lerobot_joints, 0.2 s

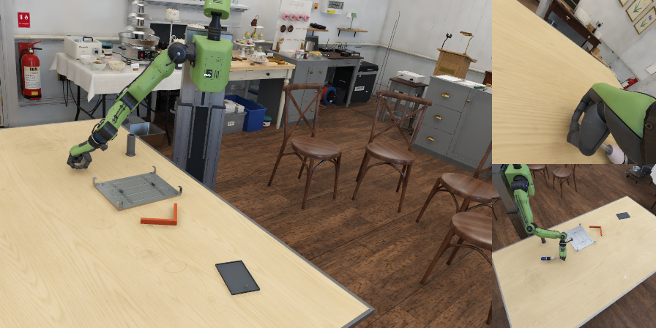R joints 7 41 75 -86 82, 399 -579 771, -11 -6 -99, -2 -100 6, 0, tips 18 39 106, 19 51 108, 7 44 64, -10 42 57. Torso joints 707. Base. Camera 2199 -369 1657, -88 26 -40, 22 96 15
{"j1.pos": 7.5, "j2.pos": 41.5, "j3.pos": 74.8, "j4.pos": -86.0, "j5.pos": 82.0, "grip.pos": 0, "thumb_x.pos": 17.6, "thumb_y.pos": 38.6, "thumb_z.pos": 106.0, "index_x.pos": 19.4, "index_y.pos": 51.2, "index_z.pos": 107.6, "middle_x.pos": 6.8, "middle_y.pos": 44.0, "middle_z.pos": 64.3, "ring_x.pos": -10.2, "ring_y.pos": 42.5, "ring_z.pos": 57.0, "t1.pos": 706.6, "forward.pos": 0.0, "left.pos": 0.0, "turn_left.pos": 0.0}

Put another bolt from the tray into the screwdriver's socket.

{"j1.pos": 7.2, "j2.pos": 41.5, "j3.pos": 75.1, "j4.pos": -86.0, "j5.pos": 82.2, "grip.pos": 0, "thumb_x.pos": 17.4, "thumb_y.pos": 41.5, "thumb_z.pos": 103.9, "index_x.pos": 20.0, "index_y.pos": 47.4, "index_z.pos": 105.1, "middle_x.pos": 6.8, "middle_y.pos": 44.1, "middle_z.pos": 64.3, "ring_x.pos": -10.2, "ring_y.pos": 42.0, "ring_z.pos": 57.1, "t1.pos": 706.6, "forward.pos": -0.1, "left.pos": 0.0, "turn_left.pos": 0.0}
